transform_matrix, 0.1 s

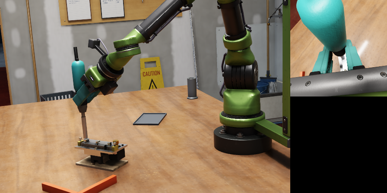R 456 -37 192, 50 -56 -65, -74 -67 0, 30. Camera 561 1185 455, -22 -95 -22, -97 24 -7
matrix: 0.436 -0.745 0.505 0.456 -0.486 -0.667 -0.565 -0.037 0.757 0.002 -0.653 0.192; gripper: 0.030

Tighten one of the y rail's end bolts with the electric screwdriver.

matrix: 0.435 -0.745 0.506 0.457 -0.485 -0.668 -0.565 -0.036 0.758 0.001 -0.652 0.189; gripper: 0.000
